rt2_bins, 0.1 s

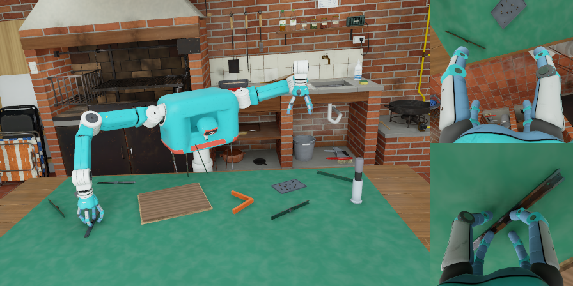R 308 -681 775, 0 0 -100, 37 93 0, 43, tips 0 -28 123, 28 0 123, 0 28 123, -28 0 123. L 424 390 1114, 0 0 -100, -1 -100 0, 126, tips 0 73 123, 73 0 123, 0 -73 123, -73 0 123. Base. Camera 1702 -710 1543, -85 40 -33, 45 89 -7

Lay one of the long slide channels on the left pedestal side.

0 128 128 128 128 128 128 186 128 128 128 128 128 128 128 128 128 128 128 128 128 128 128 128 128 128 0 128 128 128 128 128 128 128 128 128 128 128 128 128 128 128
